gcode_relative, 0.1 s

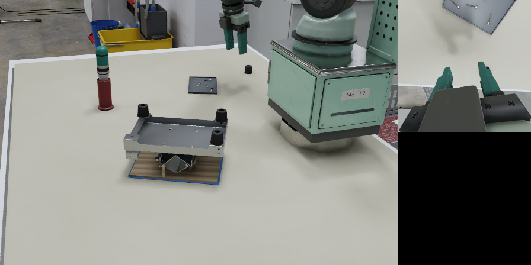R 76 -413 133, -16 -6 -98, 32 -95 1, 52. Camera 674 1009 591, -28 -85 -45, -95 31 2

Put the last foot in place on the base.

G91 G1 X-17.0 Y-12.9 Z-3.4 A0.6 B-1.5 C-2.6 S52.3
